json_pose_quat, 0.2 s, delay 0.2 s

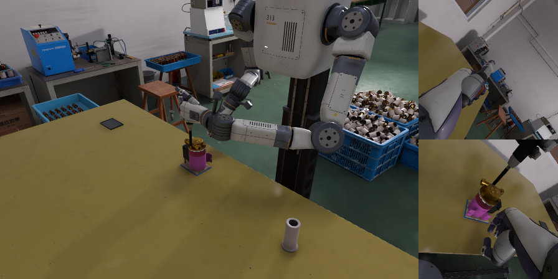R 272 -166 93, 1 0 -100, 94 -35 1, 4, tips 17 33 106, 18 61 107, 6 43 74, -10 40 66, -21 39 59. L 381 -203 298, -64 -76 5, -77 64 -5, 0, tips 66 -95 80, 22 -49 82, 5 -47 81, -11 -43 78, -30 -51 78. Base. Camera 1022 603 712, -58 -64 -50, -73 68 -2
{"right": {"position": [0.272, -0.166, 0.093], "rotation": [0.002, 0.821, 0.571, 0.002], "gripper": 0.004, "thumb": [0.017, 0.033, 0.106], "index": [0.018, 0.061, 0.107], "middle": [0.006, 0.043, 0.074], "ring": [-0.010, 0.040, 0.066], "little": [-0.021, 0.039, 0.059]}, "left": {"position": [0.381, -0.203, 0.298], "rotation": [0.650, 0.276, -0.631, 0.321], "gripper": 0.000, "thumb": [0.066, -0.095, 0.080], "index": [0.022, -0.049, 0.082], "middle": [0.005, -0.047, 0.081], "ring": [-0.011, -0.043, 0.078], "little": [-0.030, -0.051, 0.078]}, "base": [0.000, 0.000, 0.000]}

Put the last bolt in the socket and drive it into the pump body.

{"right": {"position": [0.273, -0.166, 0.092]}, "left": {"position": [0.382, -0.203, 0.292], "rotation": [0.653, 0.279, -0.628, 0.320], "thumb": [0.065, -0.095, 0.080], "index": [0.022, -0.049, 0.079], "middle": [0.005, -0.047, 0.078], "ring": [-0.012, -0.043, 0.074], "little": [-0.030, -0.051, 0.077]}}
